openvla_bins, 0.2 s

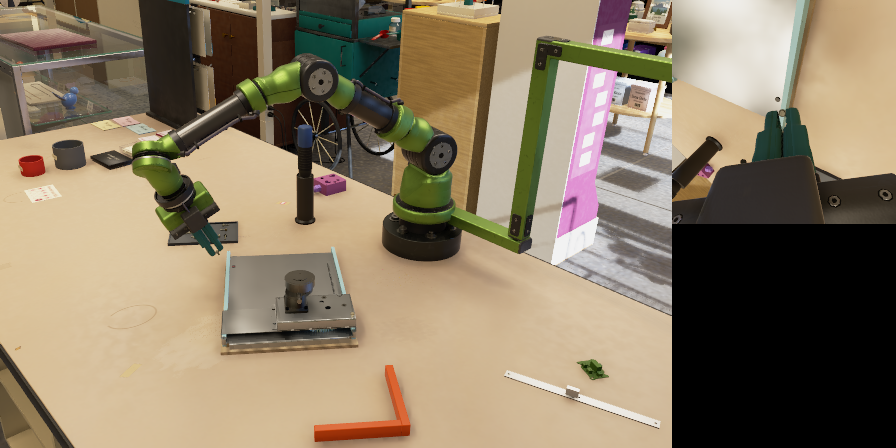R -231 40 1230, 34 67 67, -81 57 -16, 6. Camera 658, 2 -90 -44

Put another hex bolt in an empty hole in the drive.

154 139 100 87 100 105 0
